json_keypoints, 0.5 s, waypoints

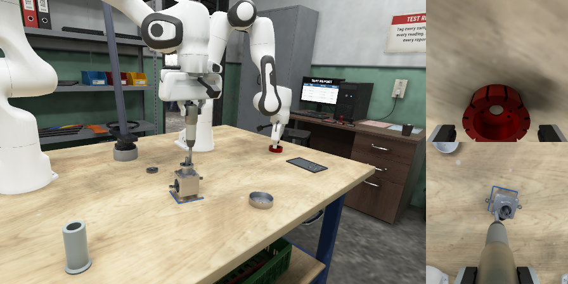R 417 36 266, 0 0 -100, 0 -100 0, 37. L 310 657 39, 0 0 -100, -46 89 0, 80. Camera 1004 -402 389, -71 64 -28, 66 75 5
{"right": {"points": [417.5, 36.0, 386.0, 417.1, 64.9, 266.0, 417.0, 7.7, 265.9]}, "left": {"points": [310.8, 657.0, 159.1, 287.5, 701.1, 39.1, 333.2, 612.5, 39.0]}}

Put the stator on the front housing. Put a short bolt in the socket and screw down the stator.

{"right": {"points": [417.1, 35.5, 381.6, 417.0, 45.7, 261.6, 416.9, 25.7, 261.6]}, "left": {"points": [311.0, 656.8, 136.7, 287.8, 701.1, 16.7, 333.4, 612.4, 16.6]}}
